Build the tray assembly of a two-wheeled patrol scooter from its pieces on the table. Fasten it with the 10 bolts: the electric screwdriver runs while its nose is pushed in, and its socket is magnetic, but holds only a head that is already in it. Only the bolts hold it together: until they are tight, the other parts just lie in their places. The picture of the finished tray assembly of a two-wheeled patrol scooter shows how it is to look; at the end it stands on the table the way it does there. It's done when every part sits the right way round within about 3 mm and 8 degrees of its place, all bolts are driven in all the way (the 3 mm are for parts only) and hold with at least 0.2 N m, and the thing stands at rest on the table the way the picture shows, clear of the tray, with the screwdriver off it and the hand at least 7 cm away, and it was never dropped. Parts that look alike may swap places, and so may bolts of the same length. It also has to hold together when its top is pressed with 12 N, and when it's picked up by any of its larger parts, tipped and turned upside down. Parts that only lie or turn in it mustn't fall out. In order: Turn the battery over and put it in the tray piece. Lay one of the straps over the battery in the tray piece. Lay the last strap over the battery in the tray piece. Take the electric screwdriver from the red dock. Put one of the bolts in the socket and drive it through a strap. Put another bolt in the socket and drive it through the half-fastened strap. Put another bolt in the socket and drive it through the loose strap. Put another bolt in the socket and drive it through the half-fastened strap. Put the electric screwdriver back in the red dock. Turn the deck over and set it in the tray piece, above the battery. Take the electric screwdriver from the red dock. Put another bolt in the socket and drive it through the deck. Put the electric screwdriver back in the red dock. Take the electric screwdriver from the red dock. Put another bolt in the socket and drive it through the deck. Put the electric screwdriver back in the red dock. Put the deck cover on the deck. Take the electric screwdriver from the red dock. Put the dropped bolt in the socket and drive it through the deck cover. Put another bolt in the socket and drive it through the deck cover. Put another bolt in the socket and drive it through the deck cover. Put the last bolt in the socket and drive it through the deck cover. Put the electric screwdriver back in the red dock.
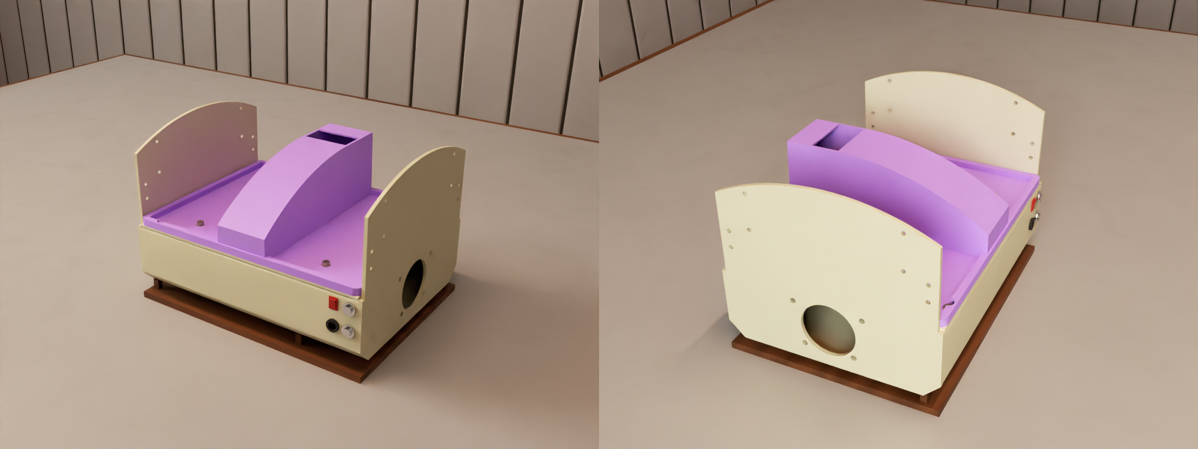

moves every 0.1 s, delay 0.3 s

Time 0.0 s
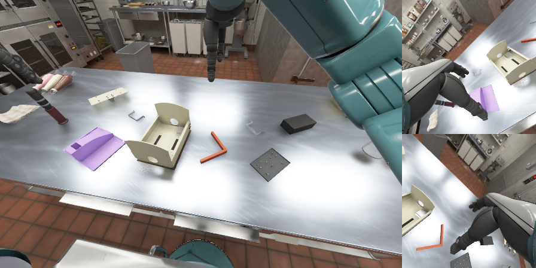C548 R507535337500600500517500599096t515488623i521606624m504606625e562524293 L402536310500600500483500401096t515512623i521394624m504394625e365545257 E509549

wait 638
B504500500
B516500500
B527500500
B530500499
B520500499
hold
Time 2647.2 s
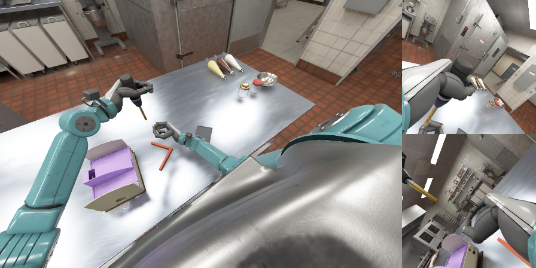C555 R441628344407483467467498594000t519541605i519553607m506544565e535609287 L455572350587522545544506411000t515456622i521453625m505460621e412587240 E464555

L498512504500489500500
L497512504500489500500
L497512504500489501500e524512497
L498512505499490501500e521509498
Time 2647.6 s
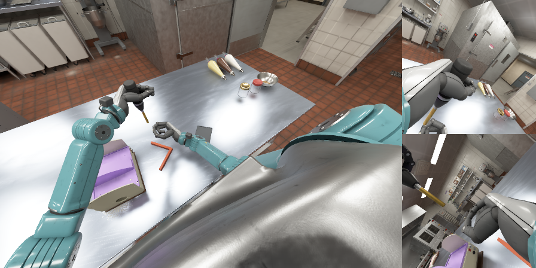C555 R441628344407483467467498594000t519541605i519553607m506544565e535609287 L454577353579522558558506419000t515456622i521453625m505460621e419594238 E464555

L499510504499490501500e519507499
L499508503500492501500
L500506502500495500500
L500503501
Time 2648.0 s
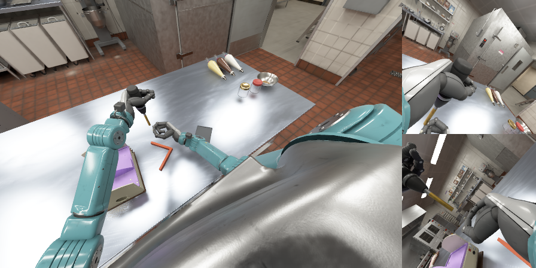C555 R441628344407483467467498594000t519541605i519553607m506544565e535609287 L452582355570522568568506427000t515456622i521453625m505460621e429599236 E464555

hold
L499499500500499501500
hold
hold
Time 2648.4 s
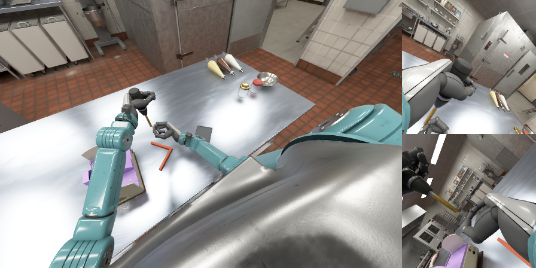C555 R441628344407483467467498594000t519541605i519553607m506544565e535609287 L452585356565522573574506433000t515456622i521453625m505460621e435601236 E464555

hold
L501499500499500500500
hold
hold
hold
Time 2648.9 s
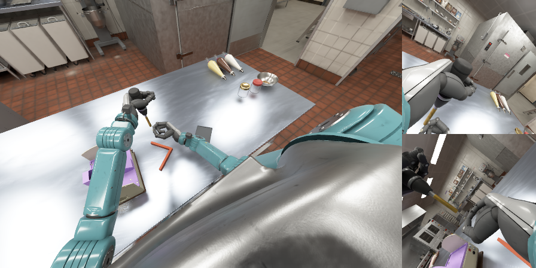C555 R441628344407483467467498594000t519541605i519553607m506544565e535609287 L452585356564522574575507434000t515456622i521453625m505460621e435601236 E464555

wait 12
Rt499502499
hold
hold
Rt500502499
hold
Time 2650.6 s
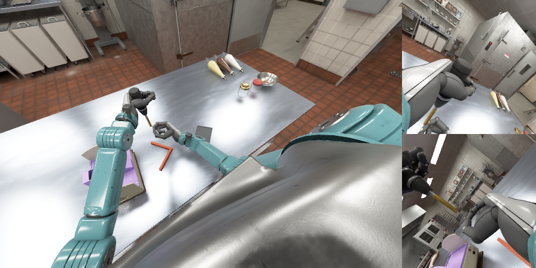C555 R441628344407483467467498594000t519541605i519553607m506544565e535609287 L452585356564522574575506434000t515456622i521453625m505460621e436601236 E464555

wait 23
Rt501502499
hold
hold
hold
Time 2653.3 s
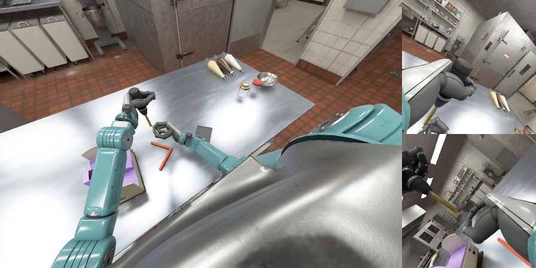C555 R441628344407483467467498594000t518541605i519553607m506544565e535609287 L452585356564522574575506434000t515456622i521453625m505460621e436601236 E464555

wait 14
L500501499500501500500e492498499
L501504499500503500500
L501507498499504501500e481496498
L501509498499505501500
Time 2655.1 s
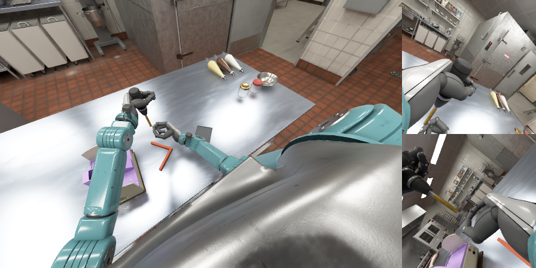C555 R441628344407483467467498594000t519541605i519553607m506544565e535609287 L452585356564522574575506434000t515456622i521453625m505460621e436601236 E464555

L500510498499504500500
L500508498
L501505499500501500500
L501504500
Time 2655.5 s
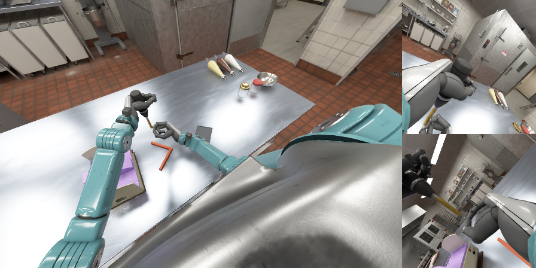C555 R441628344407483467467498594000t519541605i519553607m506544565e535609287 L452587355568522570571506430000t515456622i521453625m505460621e429599235 E464555

hold
L499501500
L499500499
hold
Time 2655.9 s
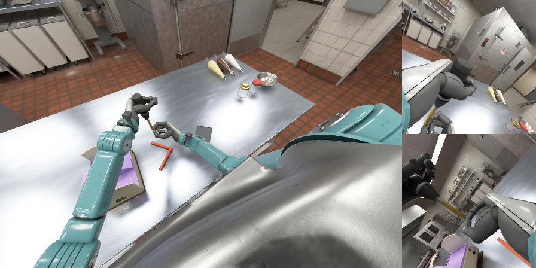C555 R441628344407483467467498594000t519541605i519553607m506544565e535609287 L453590355569522569569506428000t515456622i521453625m505460621e428599234 E464555

Rt500502499 L500499499
hold
L501500500
hold
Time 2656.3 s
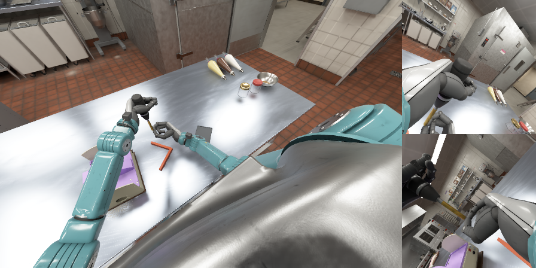C555 R441628344407483467467498594000t519541605i519553607m506544565e535609287 L452591355569522569569506428000t515456622i521453625m505460621e427599234 E464555

L500500501
L499500501
L499500501
hold
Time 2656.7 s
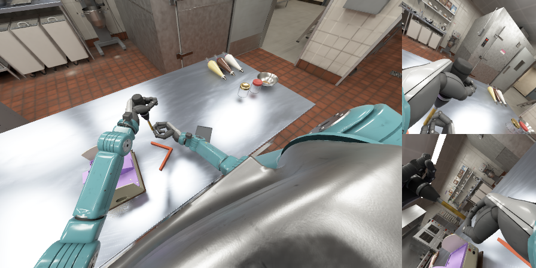C555 R441628344407483467467498594000t519541605i519553607m506544565e535609287 L453591355569522569569506428000t515456622i521453625m505460621e428599234 E464555

R500499499
L500499499
L499499498
R500500500 L499500498
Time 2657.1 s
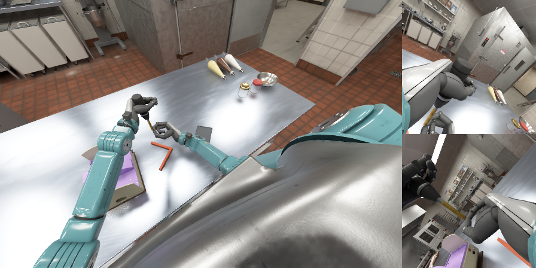C555 R441628344407483467467498594000t519541605i519553607m506544565e535609287 L452591355569522569569506428000t515456622i521453625m505460621e427599234 E464555

L500500499
hold
L501499500
L502500500
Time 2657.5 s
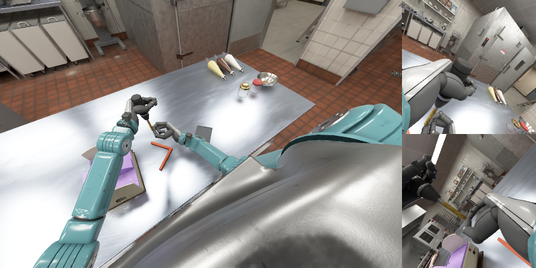C555 R441628344407483467467498594000t519541605i519553607m506544565e535609287 L452591355569522569569506428000t515456622i521453625m505460621e427599234 E464555

L501500501
hold
L499500501
L499500500
hold
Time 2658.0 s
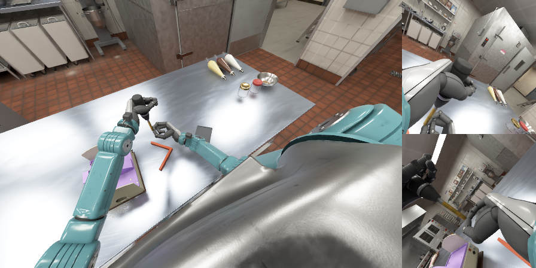C555 R441628344407483467467498594000t519541606i519553607m506544565e535609287 L452591355569522569569506428000t515456622i521453625m505460621e428599234 E464555

L499500499e495498499
L500500499
hold
L502499499
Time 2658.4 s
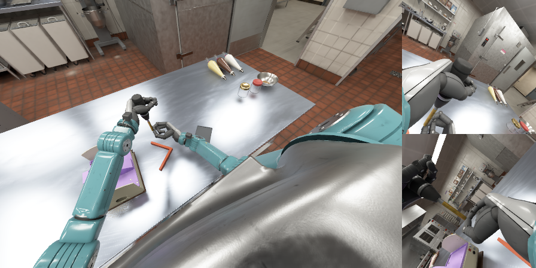C555 R441628344407483467467498594000t519541605i519554607m506544565e535609287 L452591355569522569569506428000t515456622i521453625m505460621e427599234 E464555

hold
L501499500
hold
L500499501
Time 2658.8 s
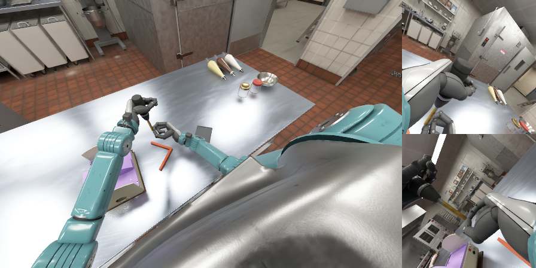C555 R441628344407483467467498594000t518541606i519554607m506544565e535609287 L452591355569522569569506428000t515456622i521453625m505460621e427599234 E464555

L500496501
L500492500
L499490499
L499491500
Rt499501499 L498491502
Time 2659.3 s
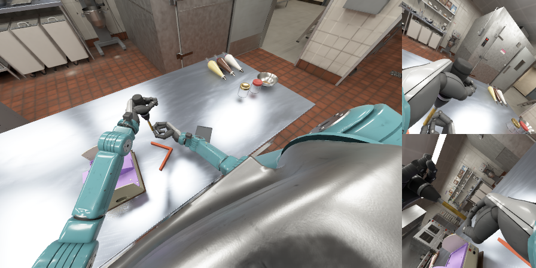C555 R441628344407483467467498594000t519541606i519554607m506544565e535609287 L453591355569522569569506428000t515456622i521453624m505460621e427599234 E464555

L499491504
L500501499
L501505497
hold
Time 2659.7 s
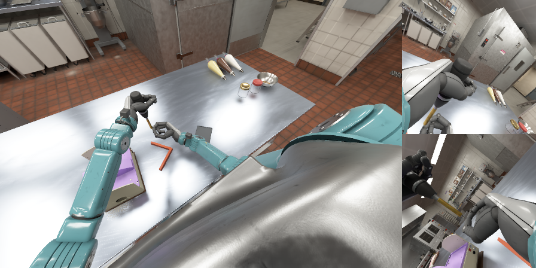C555 R441628344407483467467498594000t519542605i519553606m506544565e535609287 L452587355569522569569506428000t515456622i521453624m505460621e426598235 E464555

hold
hold
hold
hold
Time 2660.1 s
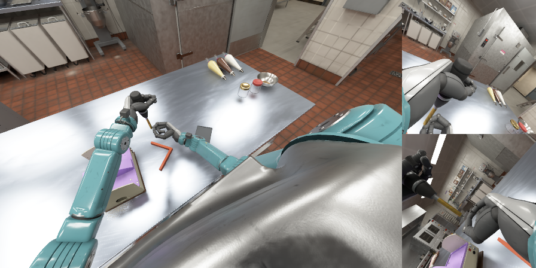C555 R441628344407483467467498594000t518542605i519552606m506544565e535609287 L452588355569522569569506428000t515456622i521453624m505460621e426598235 E464555

hold
hold
hold
hold
